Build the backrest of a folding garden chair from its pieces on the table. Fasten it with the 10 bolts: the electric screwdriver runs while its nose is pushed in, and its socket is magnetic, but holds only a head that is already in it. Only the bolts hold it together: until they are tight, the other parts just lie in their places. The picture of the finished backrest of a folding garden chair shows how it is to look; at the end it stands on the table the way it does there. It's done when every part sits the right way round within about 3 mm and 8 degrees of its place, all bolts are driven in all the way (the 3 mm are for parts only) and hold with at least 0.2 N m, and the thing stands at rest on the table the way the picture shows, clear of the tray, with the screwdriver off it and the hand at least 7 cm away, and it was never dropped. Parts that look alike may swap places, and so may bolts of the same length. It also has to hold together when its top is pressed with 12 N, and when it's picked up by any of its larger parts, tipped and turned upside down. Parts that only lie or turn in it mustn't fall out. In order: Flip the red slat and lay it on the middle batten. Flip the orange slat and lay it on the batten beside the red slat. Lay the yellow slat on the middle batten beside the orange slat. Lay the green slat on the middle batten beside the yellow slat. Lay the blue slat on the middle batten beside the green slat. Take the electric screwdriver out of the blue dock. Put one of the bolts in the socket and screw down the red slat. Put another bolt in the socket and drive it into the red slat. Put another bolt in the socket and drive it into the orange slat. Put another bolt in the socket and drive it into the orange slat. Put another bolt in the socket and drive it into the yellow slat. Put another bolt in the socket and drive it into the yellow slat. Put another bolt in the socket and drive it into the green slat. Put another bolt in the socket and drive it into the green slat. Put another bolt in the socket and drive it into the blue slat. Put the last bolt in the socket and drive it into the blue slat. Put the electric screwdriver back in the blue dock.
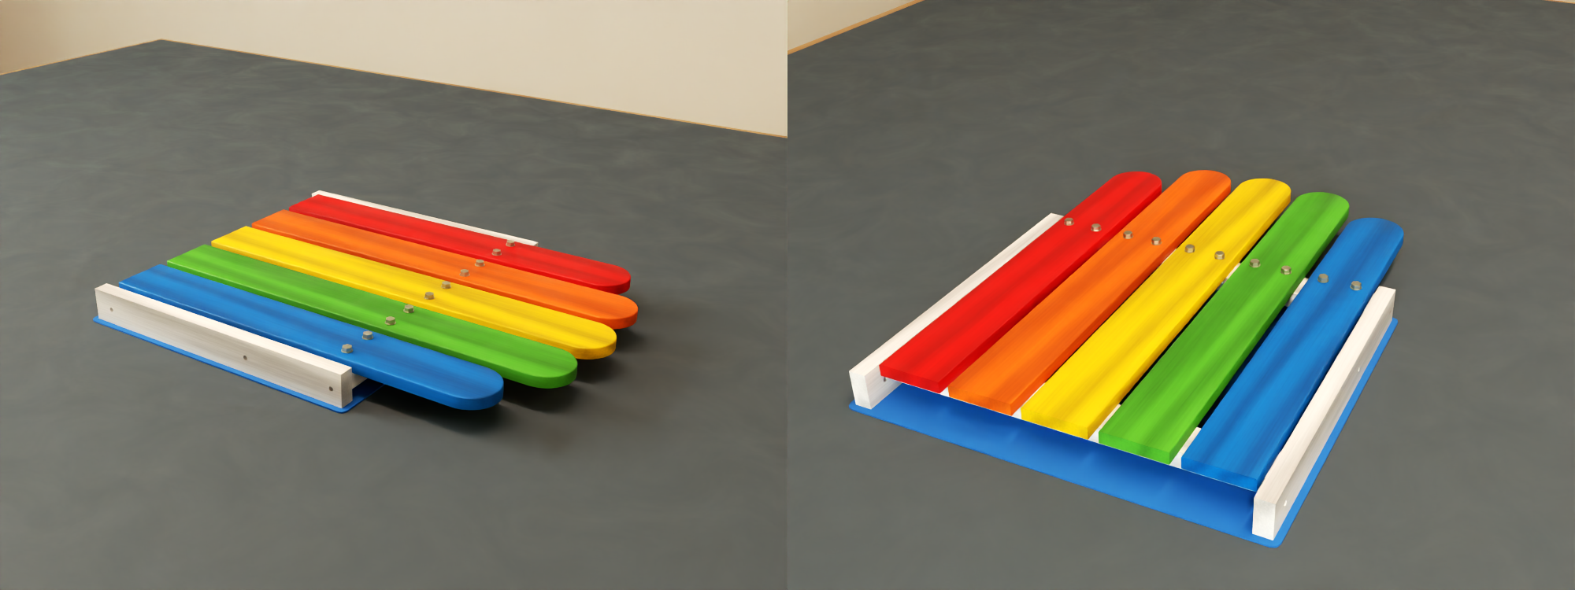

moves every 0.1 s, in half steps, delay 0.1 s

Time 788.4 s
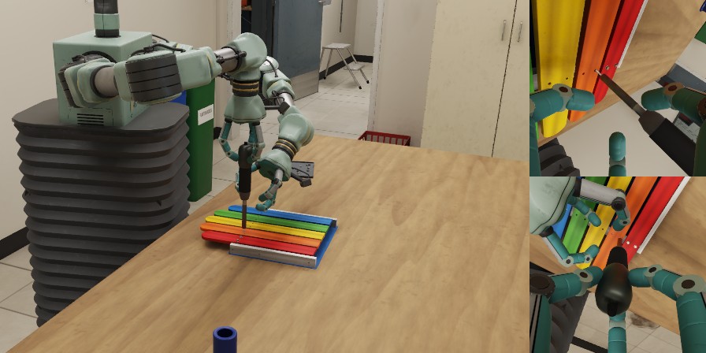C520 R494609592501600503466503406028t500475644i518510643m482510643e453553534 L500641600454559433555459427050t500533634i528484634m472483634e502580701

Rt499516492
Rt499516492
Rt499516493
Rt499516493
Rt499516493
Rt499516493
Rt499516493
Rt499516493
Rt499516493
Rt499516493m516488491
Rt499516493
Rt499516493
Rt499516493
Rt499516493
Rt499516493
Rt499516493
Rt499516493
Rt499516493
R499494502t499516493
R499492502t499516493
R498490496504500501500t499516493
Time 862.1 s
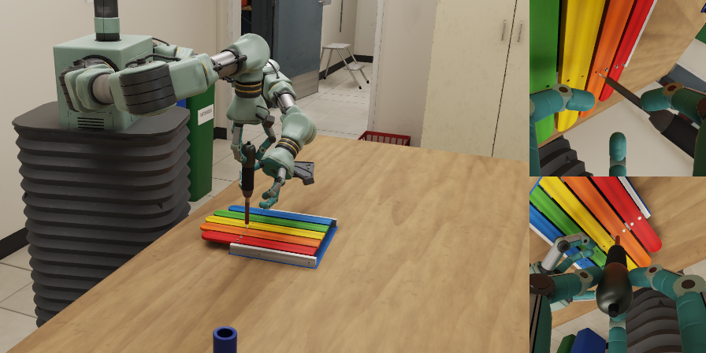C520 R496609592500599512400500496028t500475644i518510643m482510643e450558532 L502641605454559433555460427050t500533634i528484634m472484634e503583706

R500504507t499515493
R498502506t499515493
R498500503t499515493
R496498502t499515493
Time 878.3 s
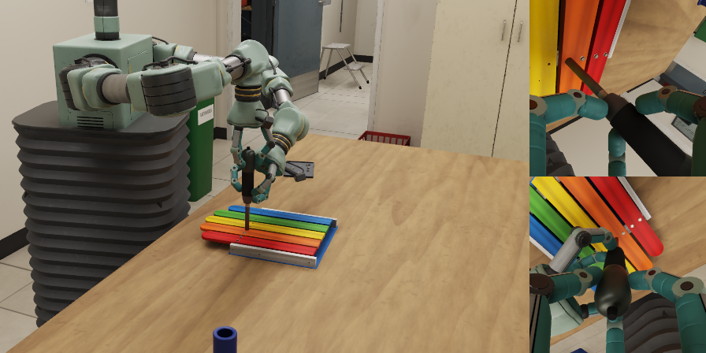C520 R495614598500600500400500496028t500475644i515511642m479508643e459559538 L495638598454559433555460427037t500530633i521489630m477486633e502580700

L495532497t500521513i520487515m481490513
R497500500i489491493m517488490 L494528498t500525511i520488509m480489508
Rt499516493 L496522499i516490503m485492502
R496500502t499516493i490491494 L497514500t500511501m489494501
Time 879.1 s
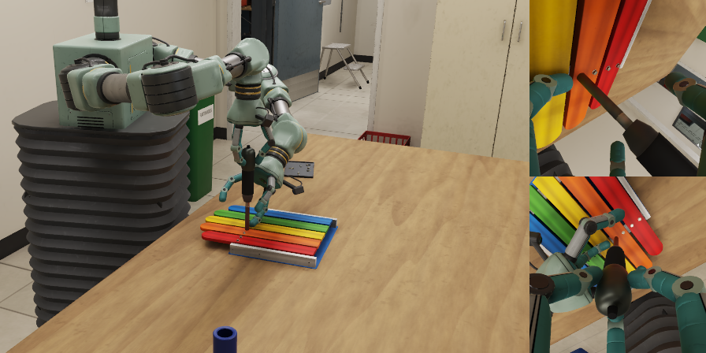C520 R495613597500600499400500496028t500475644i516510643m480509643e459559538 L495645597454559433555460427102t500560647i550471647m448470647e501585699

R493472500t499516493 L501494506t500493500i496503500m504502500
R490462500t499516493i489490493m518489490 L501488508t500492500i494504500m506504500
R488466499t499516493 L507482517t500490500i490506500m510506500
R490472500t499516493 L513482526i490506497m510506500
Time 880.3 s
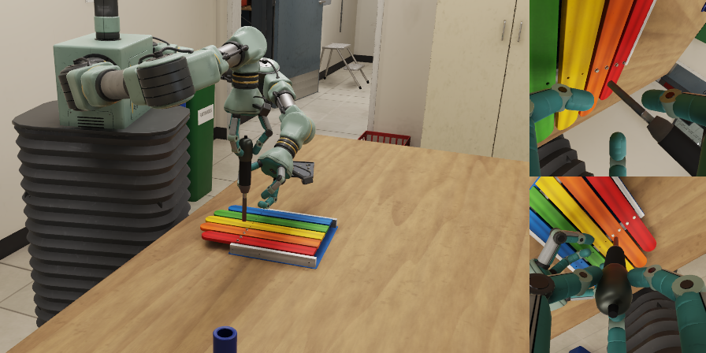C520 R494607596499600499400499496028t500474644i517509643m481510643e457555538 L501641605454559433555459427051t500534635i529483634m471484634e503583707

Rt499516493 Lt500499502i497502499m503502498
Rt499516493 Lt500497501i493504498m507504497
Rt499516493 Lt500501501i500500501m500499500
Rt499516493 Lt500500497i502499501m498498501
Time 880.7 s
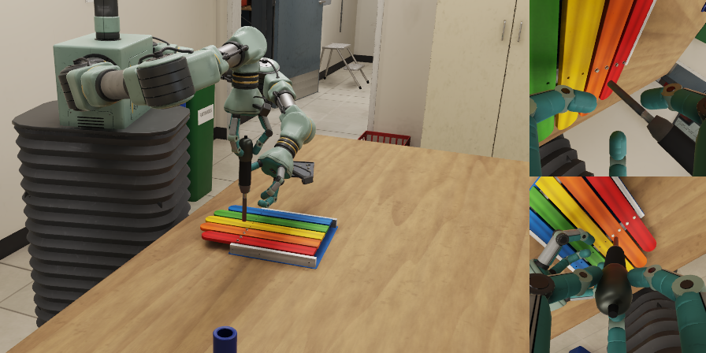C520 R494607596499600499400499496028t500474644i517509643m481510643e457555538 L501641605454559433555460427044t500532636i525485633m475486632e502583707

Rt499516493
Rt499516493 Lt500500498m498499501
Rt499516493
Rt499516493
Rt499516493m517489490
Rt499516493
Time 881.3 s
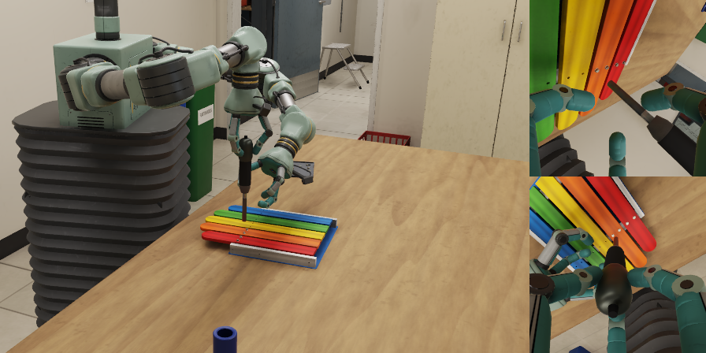C520 R494607597499600499400499496028t500474644i517509643m481510643e457555538 L501641605454559433555460427050t500533634i528484634m472483634e503583707

Rt499516493
Rt499516493i488491493
Rt499516493
Rt499516493
Rt499516493
Rt499516493
Rt499516493
Rt499516493
Rt499516493
Rt499516493
Rt499516493
Rt499516493
Rt499516493
Rt499516493
Rt499516493
Rt499516493
Rt499516493
Rt499516493
Rt499516493
Rt499516493
Rt499516493
Rt499516493
Rt499516493
Rt499516493
Rt499516493
Rt499516493
Rt499516493
Rt499516493
Rt499516493
Rt499516493
Rt499516493
Rt499516493
Rt499516493i488492493
Rt499516493
Rt499516493
Rt499516493
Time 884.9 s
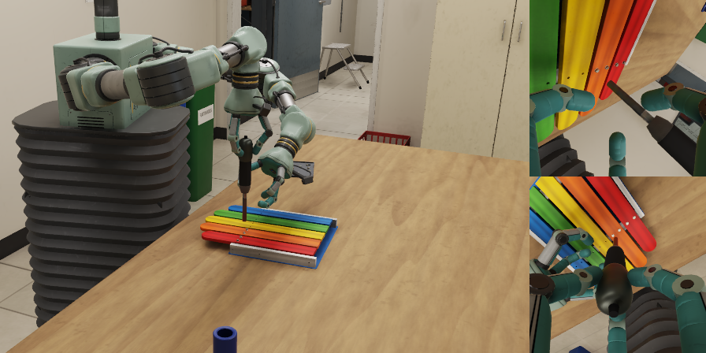C520 R494607597499600499400499496028t500475644i518509643m482510643e457555538 L501641605454559433555460427050t500533634i528484634m472483634e503583706

Rt499516493
Rt499516493
Rt499516493
Rt499516493
Rt499516493
Rt499516493
Rt499516493
Rt499516493
Rt499516493
Rt499516493
Rt499516493
Rt499516493
Rt499516493
Rt499516493
Rt499516493
Rt499516493
Rt499516493
Rt499516493m517488490
Rt499516493
Rt499516493
Rt499516493
Rt499516493
Rt499516493
Rt499516493
Rt499516493
Rt499516493
Rt499516493
Rt499516493
Rt499516493
Rt499516493
Rt499516493
Rt499516493
Rt499516493
Rt499516493m516488490
Rt499516493
Rt499516493
Rt499516493
Rt499516493
Rt499516493
Rt499516493
Rt499516493
Rt499516493
Rt499516493
Rt499516493
Rt499516493
Rt499516493
Rt499516493
Rt499516493
Rt499516493
Rt499516493
Rt499516493i487492493
Rt499516493
Rt499516493
Rt499516493
Rt499516493
Rt499516493
Rt499516493
Rt499516493
Rt499516493
Rt499516493
Rt499516493
Rt499516493
Rt499516493
Rt499516493
Rt499516493
Rt499516493
Rt499516493
Rt499516493
Rt499516493
Rt499516493
Rt499516493
Rt499516493
Rt499516493
R489496505t499516493 L497494510
R481496506501502498500t499516493 L499490522497500500500t500498499i499501499m501501499
R481496506t499516493 L507486539498500496500t500497499i497502499m503502499e504486530
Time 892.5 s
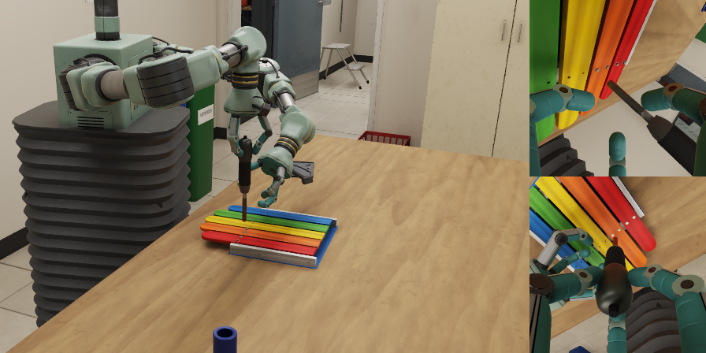C520 R493607597500600500400500496028t500475644i518509643m482510643e457555537 L501641607454559433555459427049t500533633i528484634m472483634e503582708

Rt499516493 L516482553499504492500t500495498i494504497m506504497
Rt499516493 L525480575502508484500t500492497i490506495m510506495
R498494503t499516493 L531478591503514478500t500491496i488507493m512507493
R503490510t499516493 L531480605504518471500t500489496i487508493m514508493
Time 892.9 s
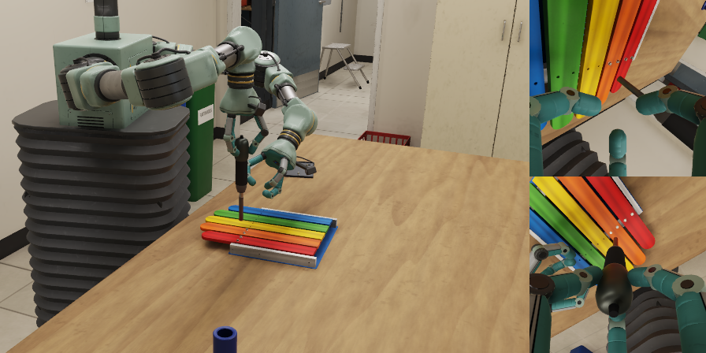C520 R491607597500600500400500497028t500475644i518509643m482510643e456555537 L505638618457562435548455425029t500524630i519489629m481489629e503577717

R509484521502500501500t499516493 L530484612506522465500t500502503i504498504m496498504
R519472538504500501500t499516493 L527486617507526463500t500504504i507496506m493496506
R529460555507500500500t499516493 L527484620507528463500t500503504i506496506m493496506
R539448572507498500500t499516493 L526488622508528464500
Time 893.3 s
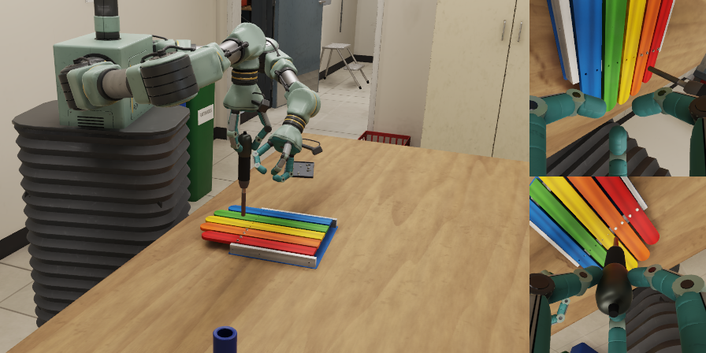C520 R495603602499600502400499497028t500475644i518509643m482510643e461554541 L511636639463573443526450418032t500525633i520489632m480488632e502568731

R548442588509498501500t499516493 L526492622510528465500t500497500i498501501m502501501e481454565
R555442595510498500500t499516493 L526494622510530465500t500496498i497502498m503502498
R555444598510500500500t499516493 L526496622512532467500t500494497i494503496m506503496
R556450597510500500500t499516493 L526502619512532467500t500493496i492505494m509505494
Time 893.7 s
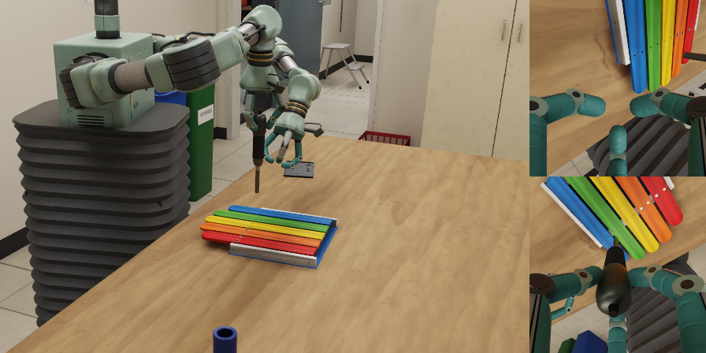C520 R504594619499600508400499496028t500475644i518509643m482510643e471548554 L517635661471584454500451413024t500520631i517490631m482490631e497560744

R555452598512500501500t499516493 L525506616512532469500t500493497i492505495m509505495
R557460599513500499500t499516493 L525510616514532470500t500492496i490506494m510506494
R559466601513500499500t499516493 L527514617515534472500t500494498i493504497m507504497e475482541
R561474600513498499500t499516493 L527518617515534472500t500495499i494503499m505503499
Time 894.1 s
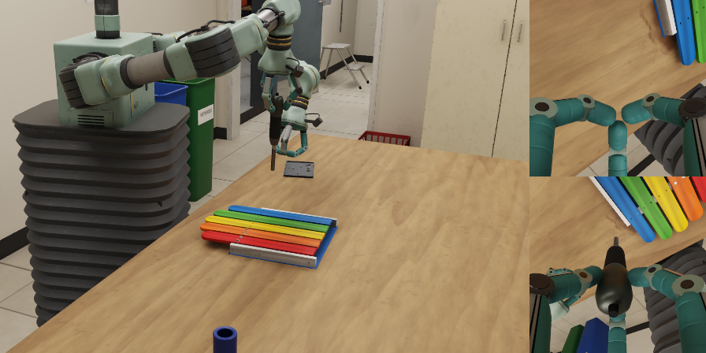C520 R515587637498599515400498496028t500475644i518509643m482510643e479545571 L522638682479591465474461412002t500511627i507496625m493496625e493557754

R561480597512498501500t499516493 L529522619516534474500t500497501i498501501m503501501
R559484589510500500500t499516493 L530524617516534474500t500499501i499500502m501500501e478508541
R553488577508500499500t499516493 L529526614517536476500t500505505i505496506m495497506
R540490558508500499500t499516493 L528528613519536477500t500505504e481522538
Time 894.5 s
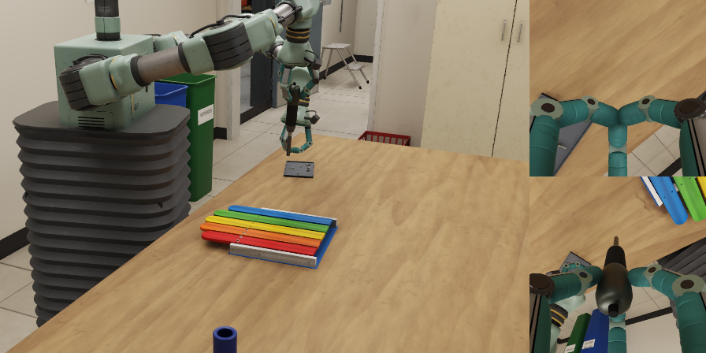C520 R526585654497598520400497495028t500475644i518509643m482510643e484544589 L528643704488597478450475417002t500510630i507496628m492496629e488557762

R525492540t499516493 L526530612519534480500
R512494521t499516493 L524534611519534480500m498499501e479534539
Rt499516493 L524538611521534481500e479538537
Rt499516493 L520540603519532484500
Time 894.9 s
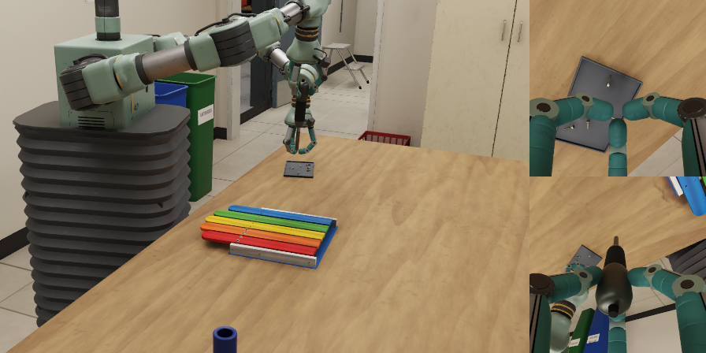C520 R530584660497597523400498495028t500475644i518509643m482510643e485544596 L533649725497600491431491429011t500514632i511493632m488493633e483561770

Rt499516493 L517542590518528486500
Rt499516493 L513536568513522489500
Rt499516493 L509532546510516493500e496532509
Rt499516493 L504524525506508495500
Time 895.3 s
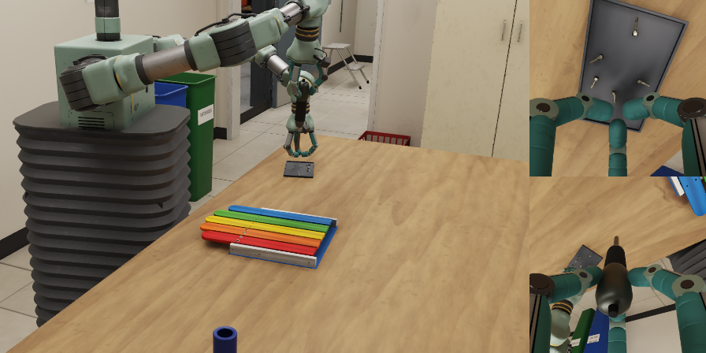C520 R530584660497597523400498495028t500475644i518509643m482510643e485544596 L537657739503600499420502439012t500514632i512493632m488493633e481566773

Rt499516493 L499518509
Rt499516493 L497510500
Rt499516493
Rt499516493
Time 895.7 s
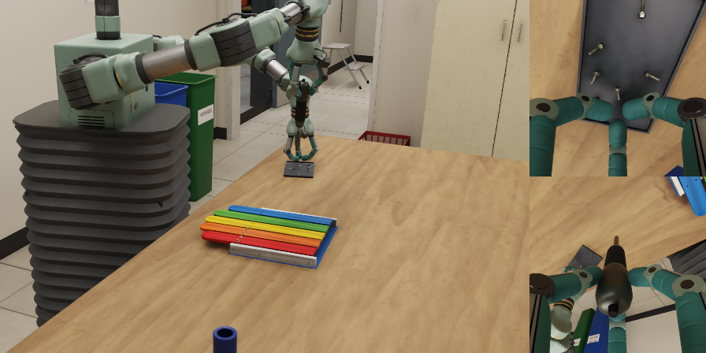C520 R530584660497597523400498495028t500475644i518509643m482510643e485544595 L537660740505600500420504441012t500514632i512493632m488493633e480568774

Rt499516493
Rt499516493
Rt499516493
Rt499516493
Rt499516493
Rt499516493
Rt499516493
Rt499516493
Rt499516493
Rt499516493i487492492
Rt499516493
Rt499516493
Rt499516493
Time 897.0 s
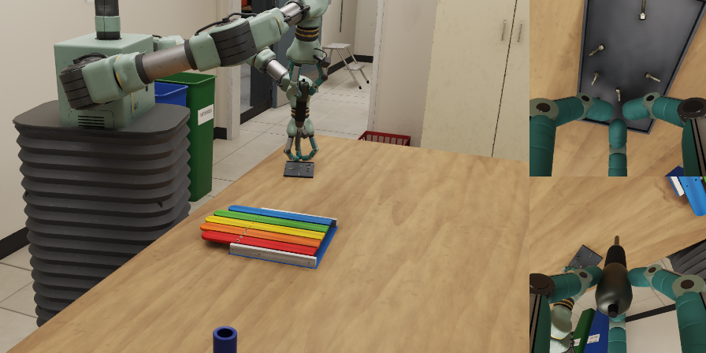C520 R530584660497597523400498495028t500475644i518509643m482510643e485544595 L537660740505600500420504440012t500514632i512493632m488493633e480568774

Rt499516493i488492493
Rt499516493
Rt499516493
Rt499516493
Rt499516493
Rt499516493
Rt499516493
Rt499516493
Rt499516493 L497498498500502500500
Rt499516493 L496504495500504500500
Rt499516493 L497510493500506500500
Rt499516493 L499514492500506500500
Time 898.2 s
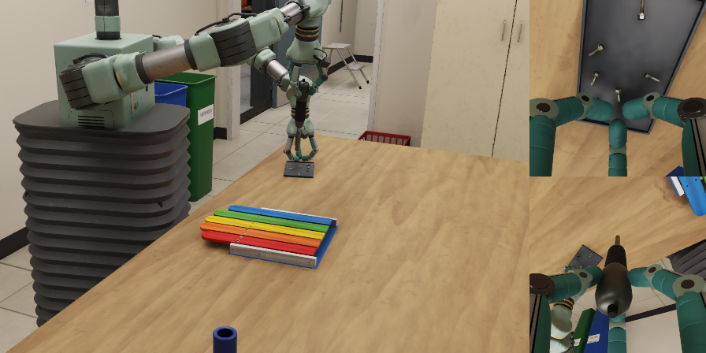C520 R530584660497597523400498495028t500475644i518509643m482510643e485544595 L537660740504600500419504442012t500514632i512493632m488493633e481569774

Rt499516493m517488490 L499516494
Rt499516493 L498516496501502498500
Rt499516493 L497512498501502498500
Rt499516493 L495508497
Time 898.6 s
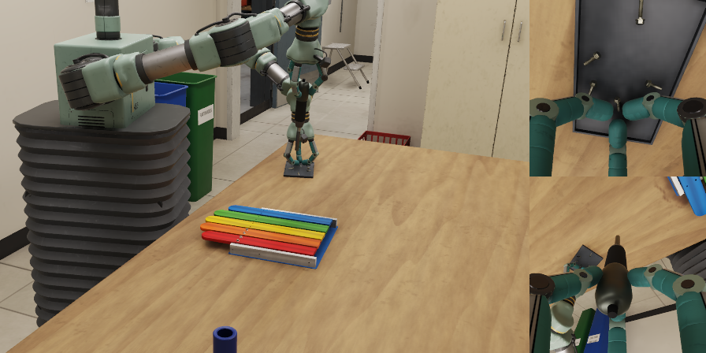C520 R530584660497597523400498495028t500475644i518509643m482510643e485544595 L537663739504600500418504444012t500514632i512493632m488493633e481571773

Rt499516493 L497504498
Rt499516493
Rt499516493
Rt499516493 L497498498
Rt499516493
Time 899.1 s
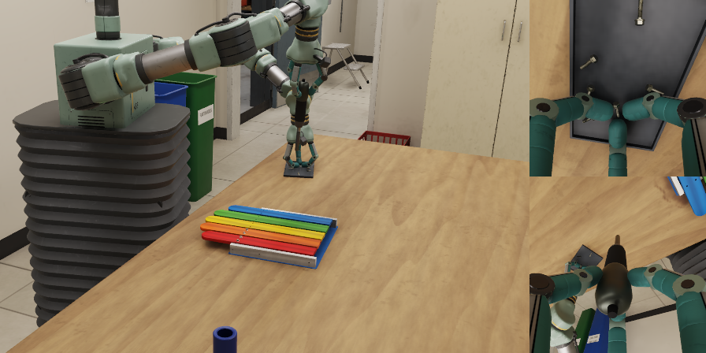C520 R530584660497597523400498495028t500475644i518509643m482510643e485544595 L537665739505600500417504444011t500514632i512493632m488493632e482571773

Rt499516493i488493493
Rt499516493
Rt499516493 Lt500496501i496503500m504502500
Rt499516493
Rt499516493 L498496499t500496500m504502500
Rt499516493 L498494499t500496500i496502500m504502500
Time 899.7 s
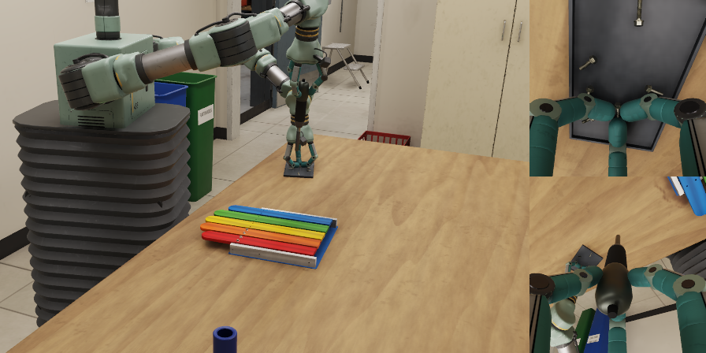C520 R530584660497597523400498495028t500475644i518509643m482510643e485544595 L537665739505600500417504444004t500510632i509495633m491495633e482571773

Rt499516493 L498488499t500496500i496502500m504503500
Rt499516493 L498474499t500496500i496502500m504503500
Rt499516493 L498472499t500499498i497502497m503502497
Rt499516493 L497466500t500497497i495503495m504503495
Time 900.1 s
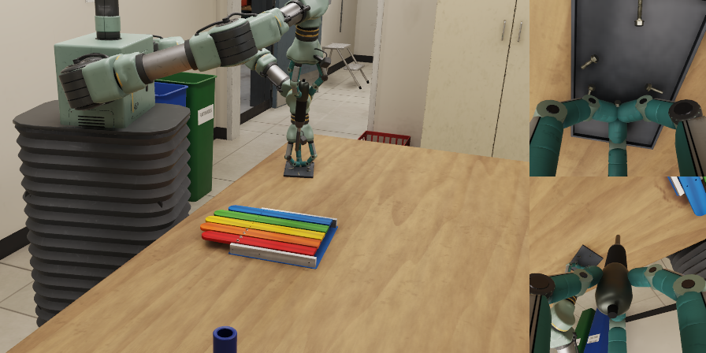C520 R530584660497597523400498495028t500475644i518509643m482510643e485544595 L537663739505600500417504444000t500508634i507496634m493496634e481570773

Rt499516493i488493494 L496468499
Rt499516493 L497468498t500495497i494503496m506503496
Rt499516493 L497476498
Rt499516493 Lt500495498
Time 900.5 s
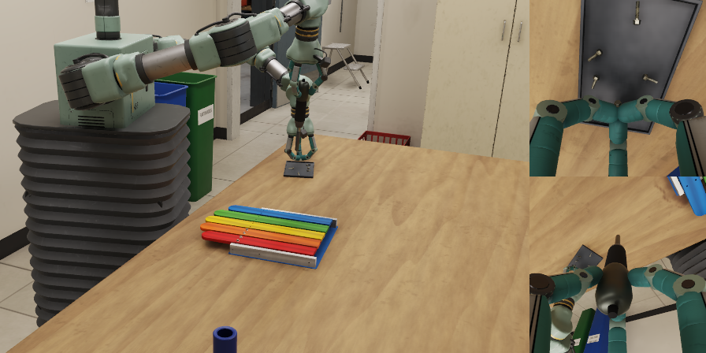C520 R530584660497597523400498495028t500475644i518510643m482510643e485544595 L537658739505600500417504444000t500508633i506496633m493496633e480567774

Rt499516493 Li494504496
Rt499516493
Rt499516493
Rt499516493 Lt500496497
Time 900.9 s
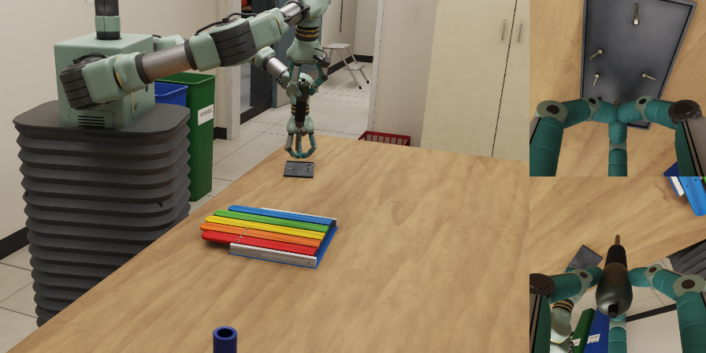C520 R530584660497597523400498495028t500475644i518510643m482510643e485544595 L537657739505600500417504444000t500507633i506496633m493496633e480567774

Rt499516493
Rt499516493m517487490
Rt499516493
Rt499516493
Rt499516493
Rt499516493m517487489 Li494505495
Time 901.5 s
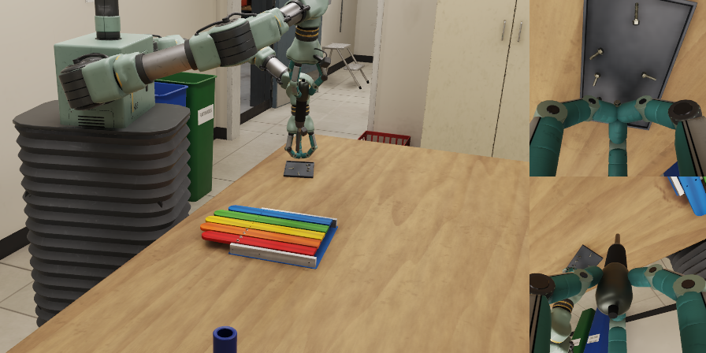C520 R530584660497597523400498495028t500475644i518510643m482510644e485544595 L537657739505600500417504444000t500507633i506496633m493496633e480567774

Rt499516493
Rt499516493
Rt499516493
Rt499516493
Rt499516493 Lt500496498
Rt499516493
Rt499516493 L497494498
Rt499516493 L496488495498498499500
Rt499516493 L495482487494498498500
Rt499516493 L494472474487496498500
Rt499516493 L491462457480494498500
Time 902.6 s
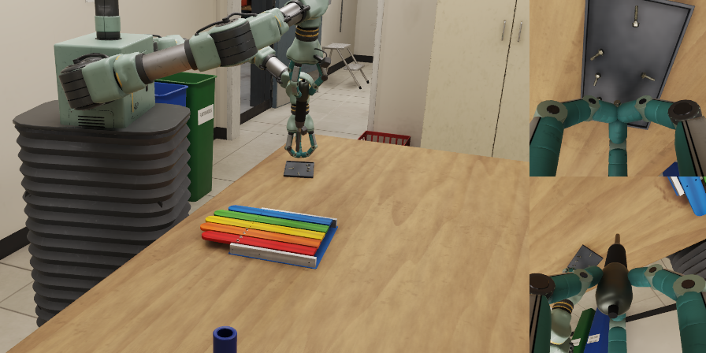C520 R530584660497597523400498495028t500475644i518510643m482510644e485544595 L537655738505600498418503443000t500507633i506496633m493496633e479566775

Rt499516493 L491452437469492495500
Rt499516493 L486448419462492495500
Rt499516493 L484452402456492493500
Rt499516493 L479456394451494492500i494505494
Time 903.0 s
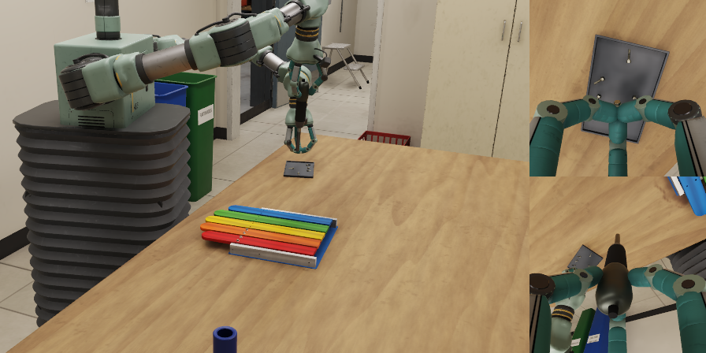C520 R530584660497597523400498495028t500475644i518510643m482510644e485544595 L535648726508598480420494440000t500507633i506496633m493496633e476567778

Rt499516493 L480460390449494493500t500497498
Rt499516493 L482462391446496493500
Rt499516493 L482468391446496493500
Rt499516493 L479476392446498493500e496544502
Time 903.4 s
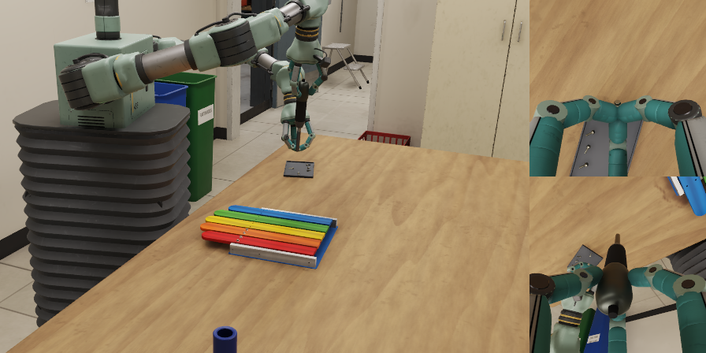C520 R530584660497597523400498495028t500475644i518510643m482510644e485544595 L533641706513586451422479441000t500508633i506496633m493496633e474573781

Rt499516493 L480484390446498493500
Rt499516493 L481492388447500492500
Rt499516493 L485500396453500494500
Rt499516493 L487506407460500494500
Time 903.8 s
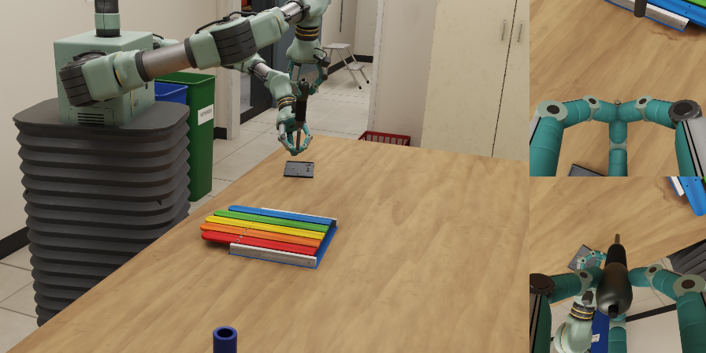C520 R530584660497597523400498495028t500475644i518510643m482510644e486544595 L530638686517566427421464450000t500508633i506496633m493496633e474582780

Rt499516493 L492506425471498496500
Rt499516493 L495510442481498496500
Rt499516493 L496506460490500497500
Rt499516493 L497506476
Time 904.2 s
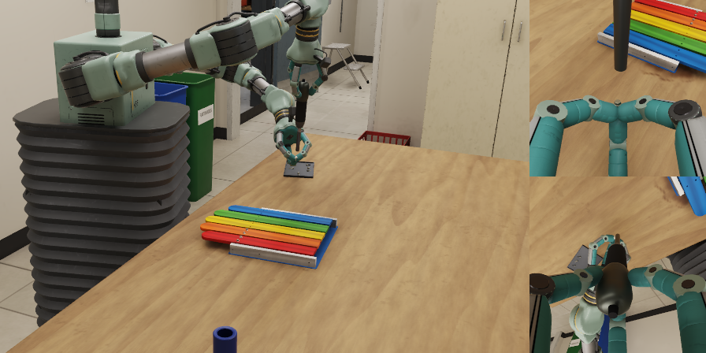C520 R530584660497597523400498495028t500475644i518510643m482510644e486544595 L529639673519552417421458456000t500508633i506496633m493496633e476590776

Rt499516493m518487488
Rt499516493 L499500494
Rt499516493
Rt499516493
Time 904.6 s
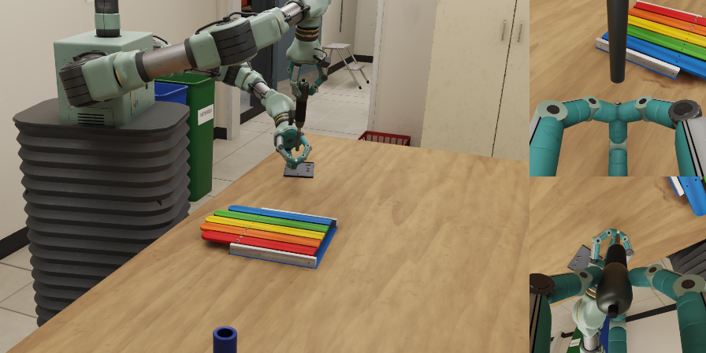C520 R530584660497597523400498495028t500475644i518510643m482510643e486544595 L529640671519551416420458457000t500508633i506496633m493496633e477591775

Rt499516493
Rt499516493
Rt499516493
Rt499516493
Rt499516493
Rt499516493 Li493506494
Rt499516493
Rt499516493
Rt499516493
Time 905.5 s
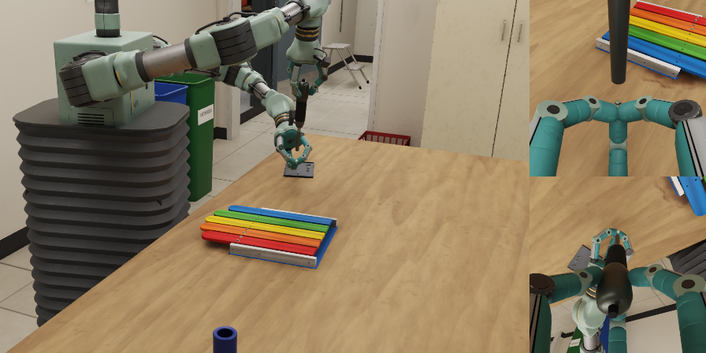C520 R530584660497597523400498495028t500475644i518510643m482510643e486544595 L529640671519551416420458457000t500508633i506496633m493496633e477591775

Rt499516493
Rt499516493
Rt499516493
Rt499516493
Rt499516493
Rt499516493
Rt499516493
Rt499516493i488494494
Rt499516493
Rt499516493
Rt499516493
Rt499516493
Rt499516493
Rt499516493
Rt499516493
Rt499516493
Rt499516493
Rt499516493
Rt499516493
Rt499516493m518486488
Rt499516493
Rt499516493
Rt499516493
Rt499516493
Rt499516493 L497492498
Rt499516493 L497486498501500496500
Rt499516493 L497476498500502493500
Rt499516493 L498468496501502491500
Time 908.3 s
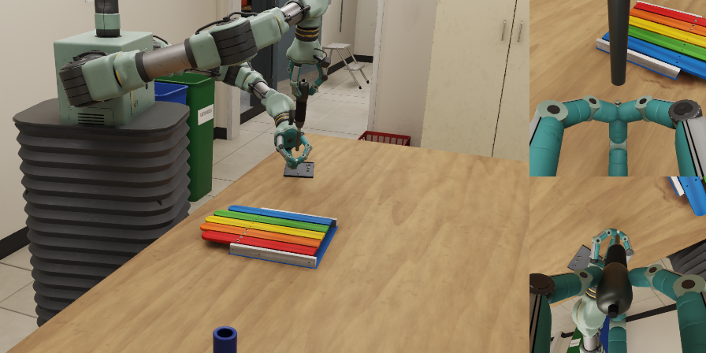C520 R530584660497597523400498495028t500475644i518510643m482510643e486544595 L529639671519551416420459457000t500508633i506496633m493496633e477590775

Rt499516493 L496466495
Rt499516493 L496470495501502496500
Rt499516493i489493495 L496476495
Rt499516493 L496480495
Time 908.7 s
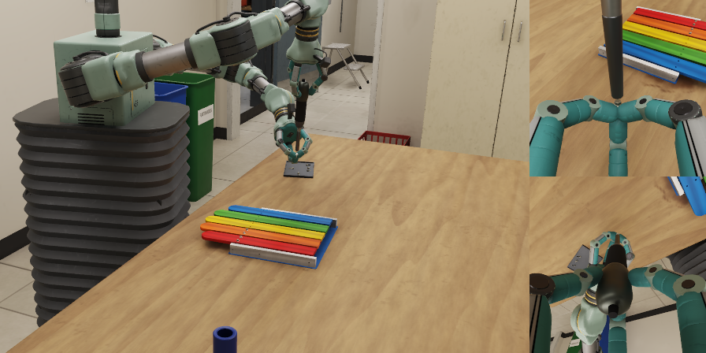C520 R530584660497597523400498495028t500475644i518510643m482510643e486544595 L529634670520550416418462458000t500508633i506496633m493496633e477588776

Rt499516493 L496486495501500498500
Rt499516493i488493494
Rt499516493
Rt499516493 L497494498
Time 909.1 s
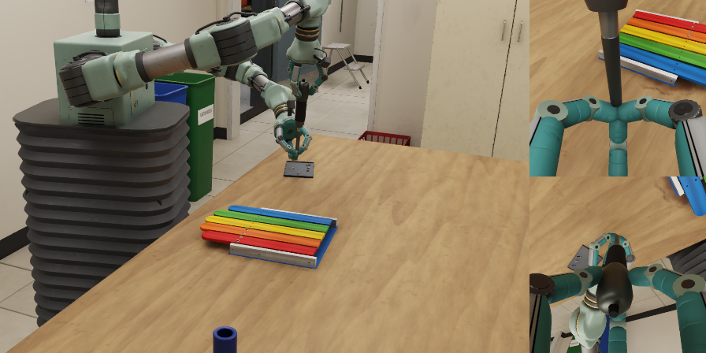C520 R530584660497597523400498495028t500475644i519510643m482510643e486544595 L529632670520550416417463458000t500508633i506496633m493496633e477587776

Rt499516493
Rt499516493
Rt499516493i488494494
Rt499516493m517486488
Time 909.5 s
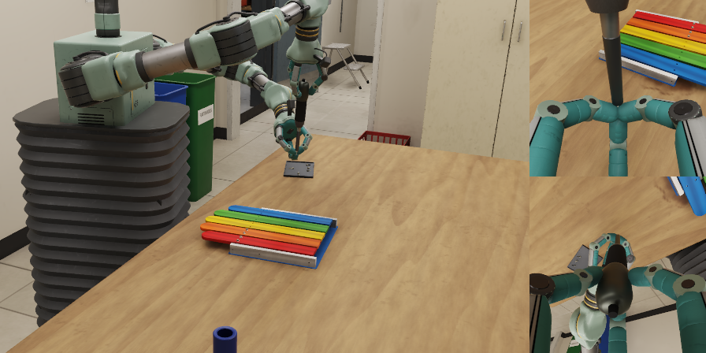C520 R530584660497597523400498495028t500475644i518510643m482510643e486544595 L529632670520550416417463458000t500508633i506496633m493496633e477587776

Rt499516493
Rt499516493
Rt499516493
Rt499516493
R495498497t499516493
R496498495t499516493
R499500492t499516493
R498500489t499516493 Li494503496
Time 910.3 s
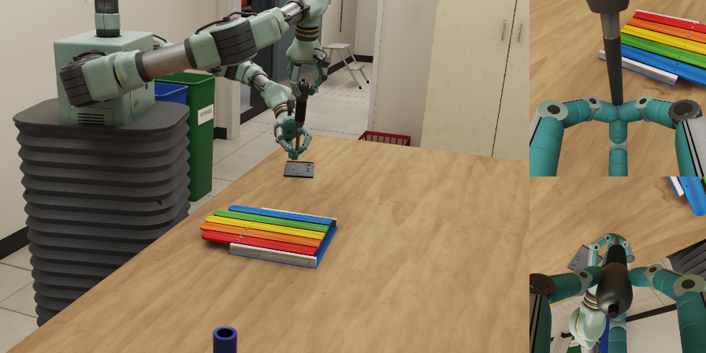C520 R530584659497597523400498495028t500475644i518510643m482510643e486544595 L529632670520550416417463458000t500508633i506496633m493496633e477587776

R498500489t499516493
R497500490502506501500t499516493 Li494504495
R497500493500520503500t499516493
R498498496500534507500t499516493
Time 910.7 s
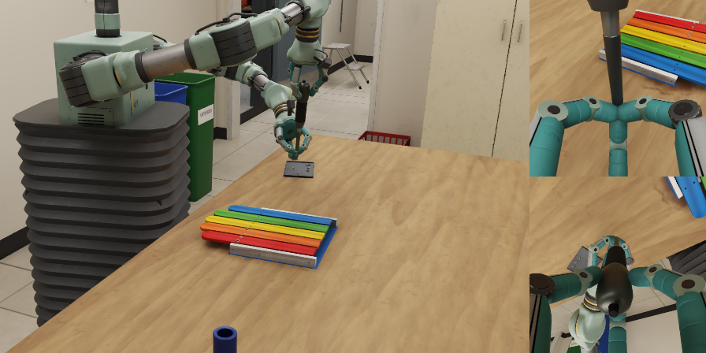C520 R530584658497597523400498497028t500475644i518510643m482510643e486544593 L529632670520550416417463458000t500508633i506496634m493496633e477587776

R497498500499542509500t499516493
R497496505499546509500t499516493 Lm507503495
R495496507499546509500t499516493
R494496505499546509500t499516493
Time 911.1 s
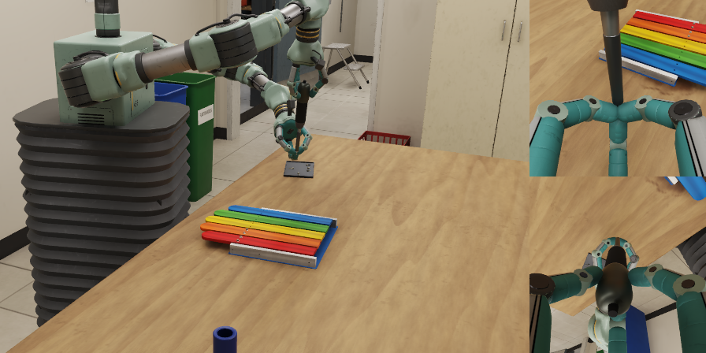C520 R530584658498597523403493522028t500475644i518510643m482510643e486545594 L529632670520550416417463458000t500508633i506496634m493496633e477587776

R495496504499546509500t499516493
R496496502499546509500t499516493 Lm507503496
R497496500499544509500t499516493 Lm507503495
R497496500499544509500t499516493
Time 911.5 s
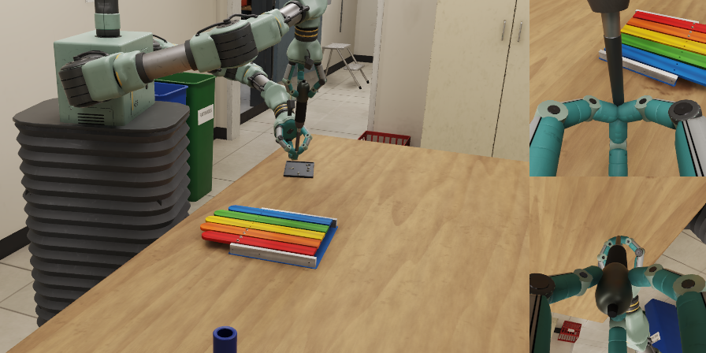C520 R530584659499597522414488549028t500475644i518509643m482510643e486545595 L529632670520550416417463458000t500508633i506496634m493496633e477587776

R497496500499544509500t499516493
R497496500499546509500t499516493
R498496499499546509500t499516493m516486489 Lm506503496
R498498499499546509500t499516493 L497498498
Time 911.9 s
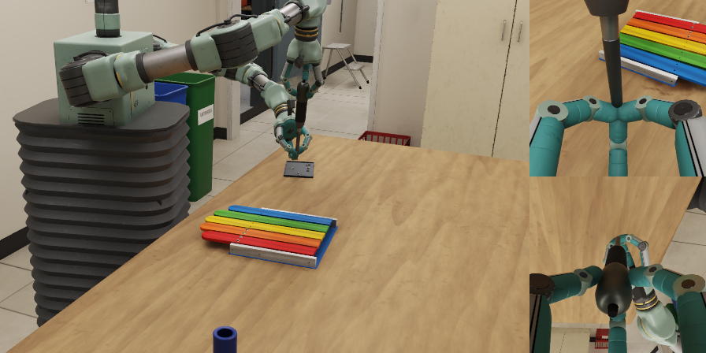C520 R530584660499598522432484571028t500475644i518509643m482510643e486545595 L529632670520550416417463458000t500508633i506496634m493496633e477587776

R498498499499544509500t499516493 Lt500496498m507504495
R497498498498538506500t499516493 Li493505494m508504494
R497496498498524503500t499516493 Lt500495497m509504494
Rt499516493i488494494 Lm508504494
